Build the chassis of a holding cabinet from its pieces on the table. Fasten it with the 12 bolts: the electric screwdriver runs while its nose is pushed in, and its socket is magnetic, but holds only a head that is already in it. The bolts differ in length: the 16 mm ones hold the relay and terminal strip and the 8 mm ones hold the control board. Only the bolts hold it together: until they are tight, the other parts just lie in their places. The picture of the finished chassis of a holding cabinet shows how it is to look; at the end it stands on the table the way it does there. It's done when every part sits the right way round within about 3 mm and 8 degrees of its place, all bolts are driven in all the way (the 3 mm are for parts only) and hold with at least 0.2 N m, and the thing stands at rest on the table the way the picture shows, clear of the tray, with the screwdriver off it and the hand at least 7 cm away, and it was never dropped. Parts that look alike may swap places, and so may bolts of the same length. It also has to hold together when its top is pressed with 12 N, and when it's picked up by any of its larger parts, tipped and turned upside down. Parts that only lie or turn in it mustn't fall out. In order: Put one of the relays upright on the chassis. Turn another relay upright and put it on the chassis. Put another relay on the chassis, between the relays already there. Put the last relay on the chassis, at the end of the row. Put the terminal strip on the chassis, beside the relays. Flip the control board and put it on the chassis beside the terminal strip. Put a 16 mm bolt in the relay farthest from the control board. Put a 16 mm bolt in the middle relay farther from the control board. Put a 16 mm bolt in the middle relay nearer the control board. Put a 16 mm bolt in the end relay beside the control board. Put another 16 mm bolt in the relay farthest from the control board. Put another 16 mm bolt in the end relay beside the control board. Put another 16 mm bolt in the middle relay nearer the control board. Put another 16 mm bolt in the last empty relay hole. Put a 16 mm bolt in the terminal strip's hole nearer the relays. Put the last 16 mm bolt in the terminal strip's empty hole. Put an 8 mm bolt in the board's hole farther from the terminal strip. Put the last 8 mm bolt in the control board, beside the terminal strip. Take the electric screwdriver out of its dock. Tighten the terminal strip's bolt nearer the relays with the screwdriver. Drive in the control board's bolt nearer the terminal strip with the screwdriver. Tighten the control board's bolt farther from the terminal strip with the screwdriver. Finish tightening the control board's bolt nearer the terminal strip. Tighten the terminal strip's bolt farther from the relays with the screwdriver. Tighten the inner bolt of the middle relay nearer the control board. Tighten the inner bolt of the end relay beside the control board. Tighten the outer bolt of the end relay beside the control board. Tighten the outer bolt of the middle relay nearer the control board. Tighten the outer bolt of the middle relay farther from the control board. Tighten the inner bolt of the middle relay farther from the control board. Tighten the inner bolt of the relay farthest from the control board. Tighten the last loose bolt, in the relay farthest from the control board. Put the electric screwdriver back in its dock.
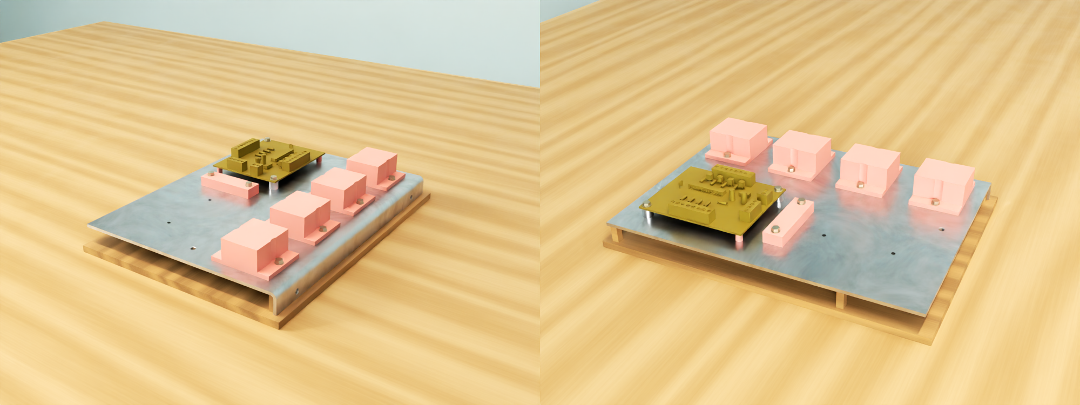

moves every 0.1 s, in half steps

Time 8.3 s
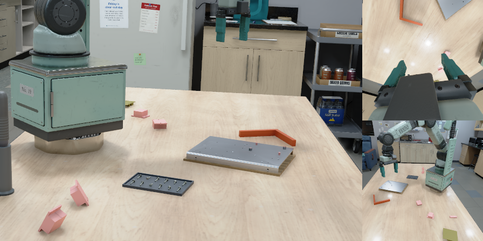C514 R544550726500600500426500433094e477461691

hold
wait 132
R500500491504496502500
R501500480506490505500
R499500457512480508500
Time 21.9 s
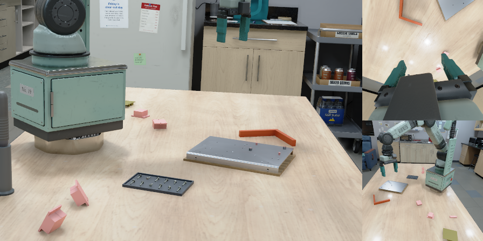C514 R544550722497600503430500429094e477460689

R496502433519470512460
R495500417526462511460
R493500407530460511460
R489500402532462507465
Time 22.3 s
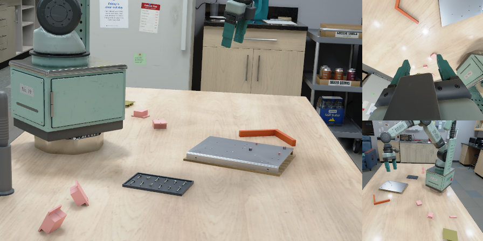C514 R542550704486597521452512413064e480458672

R485498401532462503500
R481498399531464500500
R480498402533468496500
R478500402532470494500
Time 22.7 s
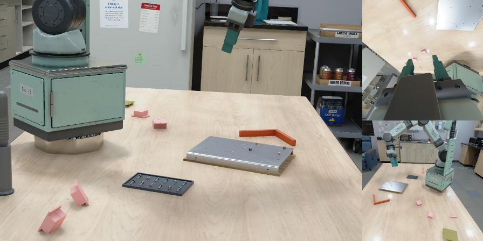C514 R538550685481591538473532409051e479457654

R476500401532472489500
R472500405531476487500
R469500406530480484500
R463500403530482481500
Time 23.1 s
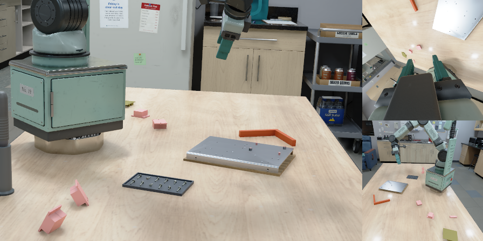C514 R531550660482580557496557418051e475458636

R464498406527486478500
R465498409523488476500
R462500407522490473500
R459500412521494472500
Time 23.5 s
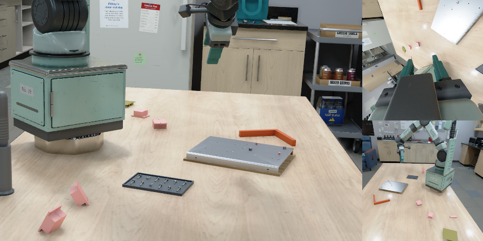C514 R522550640492571570515570430051e466459621

R455502410517496471500
R452502413513498469500
R449502410512502468500
R448504411508504466500
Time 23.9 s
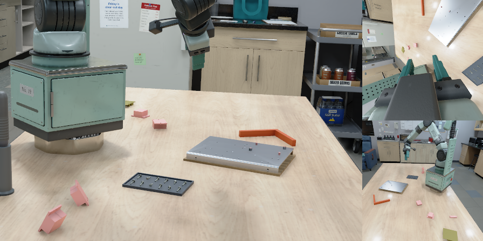C514 R511550621508564576533571437051e454460610

R447506418505504467500e446504464
R445508419500508469500
R441508417496510469500
R437512417493512470500
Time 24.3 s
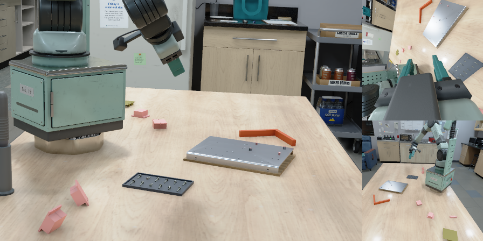C514 R499552602529560575545560434051e441461602

R437518421490514470500
R438522427487516473500
R435524425481518475500
R433530428479520480500
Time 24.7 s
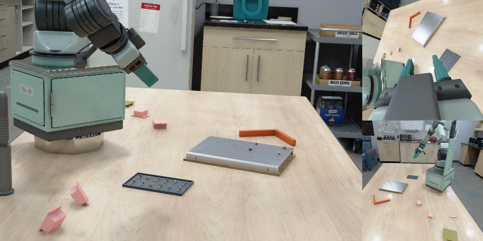C514 R484557586550560562546542422051e426463598

R429538431477520484500
R432548435473520487500
R431554441470520492500
R430562443472520497500
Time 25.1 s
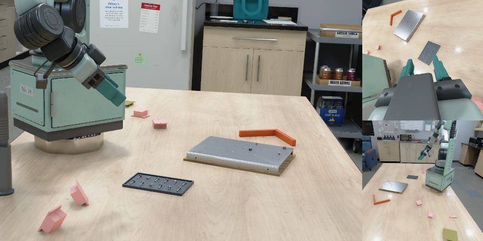C514 R468568572563566541536521409051e413465596

R434566444472520502500
R441572453475518505500
R442582455476518508500
R455590464480514508500
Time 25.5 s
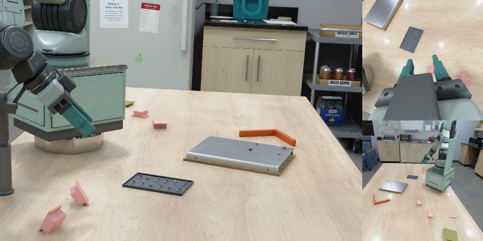C514 R455585562564574519523505403051e404471592

R464598473487510509500e478554464
R479590483492506507500
R487580489493504505500
R494562495
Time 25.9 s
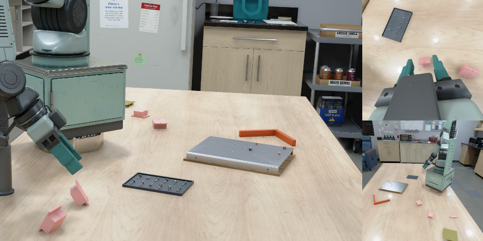C514 R451604559562578512519500402051e399484585

R498542499499502502500
R500524500
hold
hold
hold
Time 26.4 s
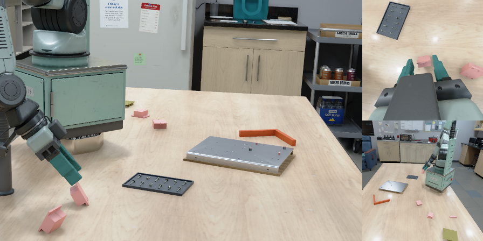C514 R451608559562578512519500402051e397489583

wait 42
R500502500
R500514500
R503528499500498500500
R503534499
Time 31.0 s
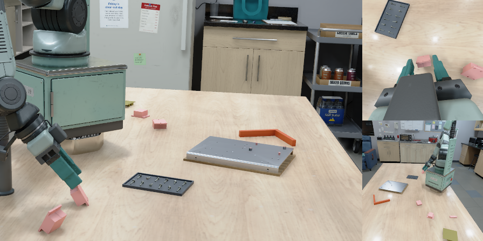C514 R451611558562578512519500402051e397492581

R502534501
R500536500
R500536500
R500524500
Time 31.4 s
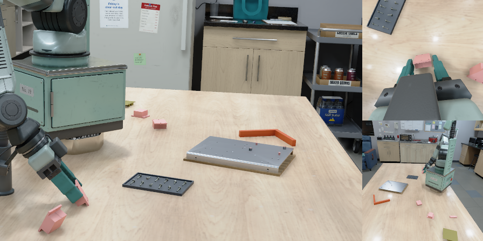C514 R452619558561578512519500402051e396499579

R500510500498500499478
hold
R500500500500500500500
hold
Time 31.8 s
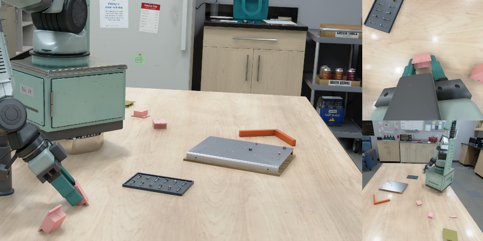C514 R452620558562578512519500402041e396500579

hold
hold
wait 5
Re453520510
hold
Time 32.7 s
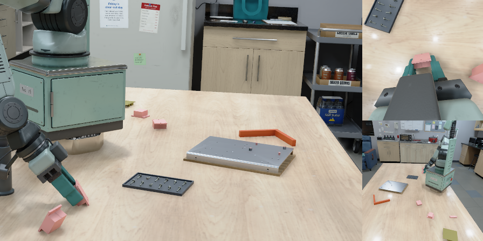C514 R452620558562578512520500402040e392502579

hold
hold
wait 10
R500492500
R500482500
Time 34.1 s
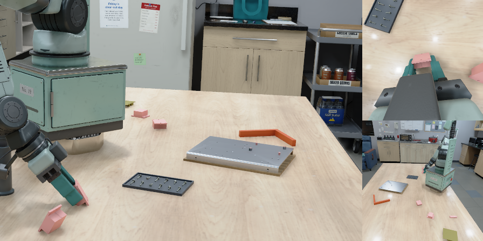C514 R452620558562578512520500402040e390502580

R512466508506504505500
R526450520514508512500
R543450535523516521500
R563458549535524529500
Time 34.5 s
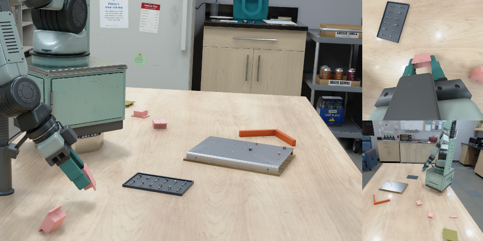C514 R457610563556581516512511401040e400490581

R573470559543526535500
R575482565544528538500
R575492569544530538500
R574498571546530539500
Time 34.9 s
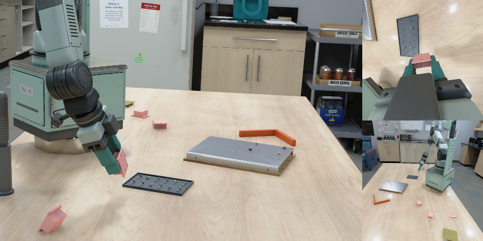C514 R473606576538586533484542411040e433481584

R576500576547530539500
R569502577544530538500
R569500581546532539500
R569498586547532539500e587536523
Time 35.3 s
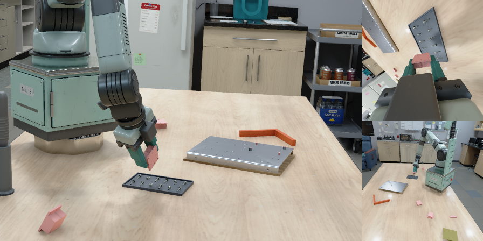C514 R490606593524579556450559437040e457485589

R565500584546532537500
R565502589548534538500
R559502588547532539500
R557500587547532539500
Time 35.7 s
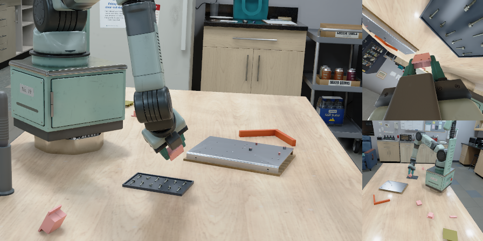C514 R504606612519561577421556474040e472495593

R554498585546532539500
R553498591547532539500
R552500593547532539500e533554510
R547502593546532537500
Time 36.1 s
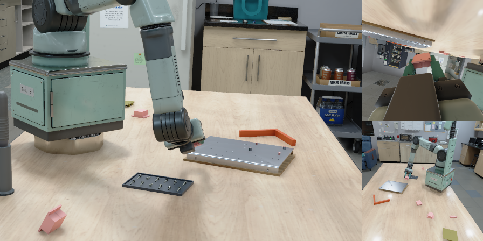C514 R515606632524538589406532512040e480506594

R539504587543530535500
R530506573536526531500
R519514552525520522500
R509522531514512512500
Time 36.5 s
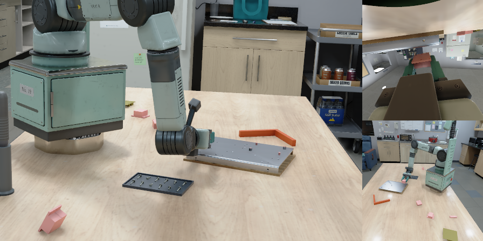C514 R523608648535519592406504535040e483517595

R504524513508506506500
R502520505
R499512502
hold
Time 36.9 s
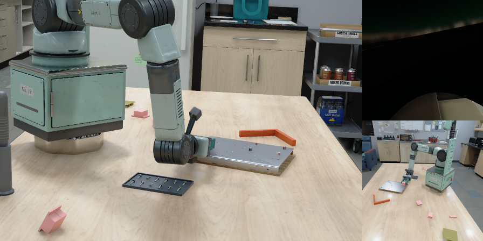C514 R523612650537517591407500538040e484522595

hold
hold
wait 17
R500502500
R498504499499498502500
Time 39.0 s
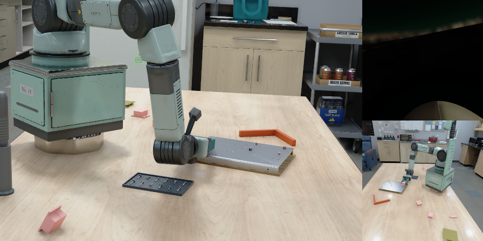C514 R523612650537517591407500537040e484522595

R497504501498498504500
hold
R500504500
hold
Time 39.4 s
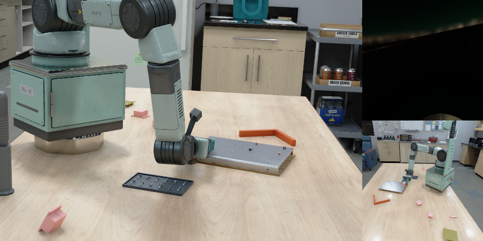C514 R523613650536518592407499537040e484522595

R500504500
R500504500
R500504500
hold
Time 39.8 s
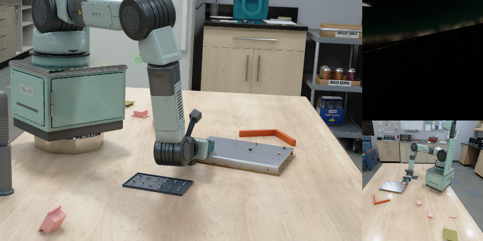C514 R523613650536518592407499537040e484523595

hold
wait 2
Re485504486
hold
hold
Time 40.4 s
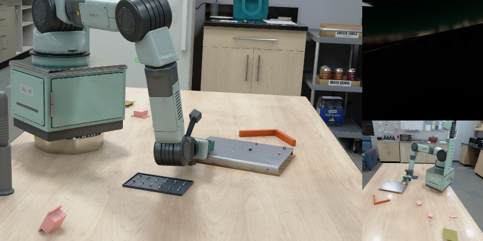C514 R523613650536518592407500537040e482524593

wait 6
R501500498498500499514
R501500498498500499510
R501500498499500502500
hold
hold
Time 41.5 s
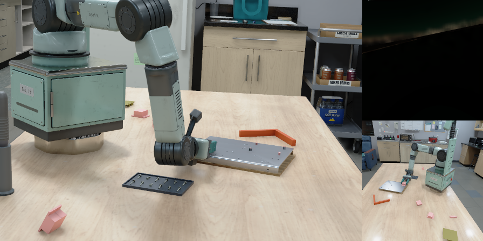C514 R523613650536518592407499537050e482523593

hold
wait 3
Re487506487
hold
hold
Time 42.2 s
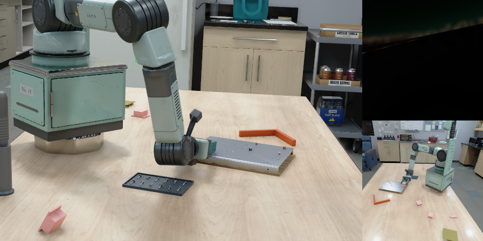C514 R523613650536518592407499537050e481524592

hold
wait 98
R500496500
R500484500
R500466500
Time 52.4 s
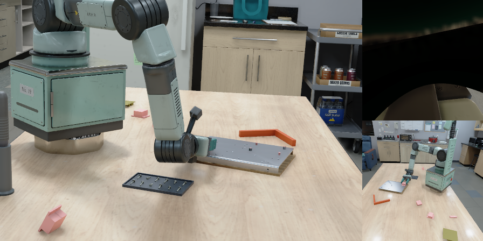C514 R523611650536518591407499537050e480522592

R503448499498498499500
R517442497489488495500
R546460494471472486500
R566480488458462481530
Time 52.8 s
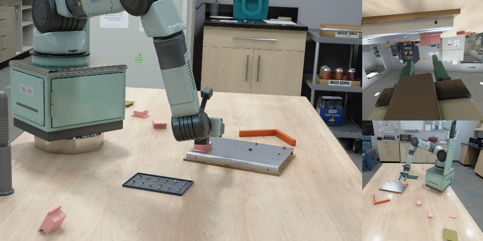C514 R530601649524530592403511522050e483509596

R576490487453456478500
R576496487453456478500
R575498488453456478500
R575498488453456478500
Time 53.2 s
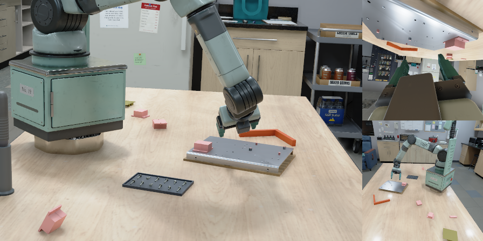C514 R546600646502560580405527482080e495502613

R575500488453458478500
R573502488453458478500
R573502488453456478500
R572506485453458478500
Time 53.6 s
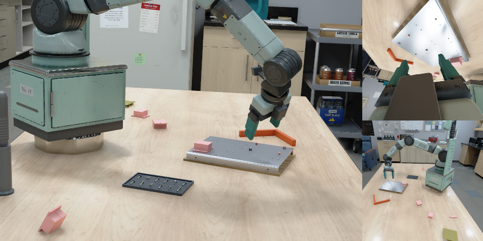C514 R563600643491585552423527443080e503502629

R572512485453458478500
R575518484451456478500
R572530482453458478500
R566542484456460480500
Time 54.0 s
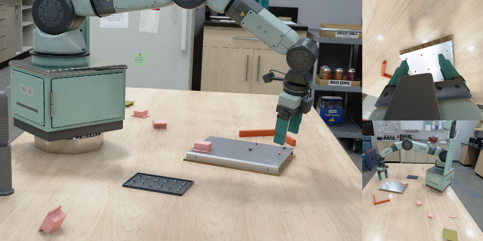C514 R579604639495599516450511414080e510509644

R555554488463466484500
R539556493474478489500
R518546496487490494500
R504530496
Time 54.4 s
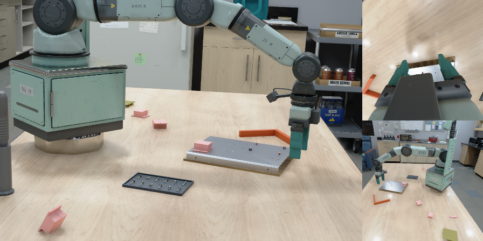C514 R586614638500600500463500407080e513521651

R499512497500500500500
hold
hold
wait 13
R500502500
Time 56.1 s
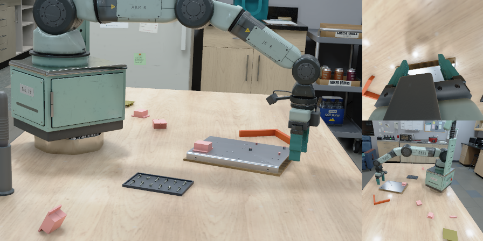C514 R586615637500600500462500407080e513522651

R500510500
R501522498
R501530498
R500534500
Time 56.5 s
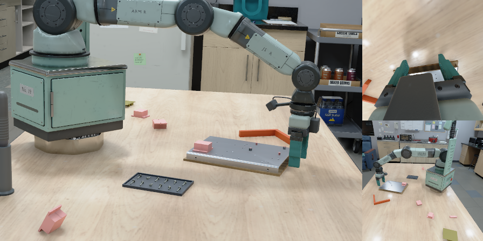C514 R586620637500600500462500407080e513527650

R502524501
R500514500
R495504502
R487502504
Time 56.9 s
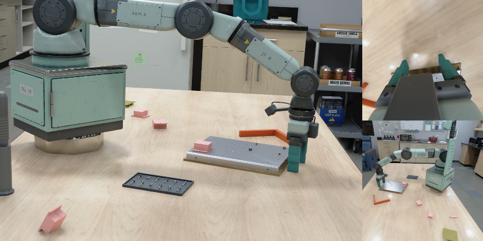C514 R585623638500600500462500407080e513529650

R480500508
R477500511
R474498512
R466502514499500502500
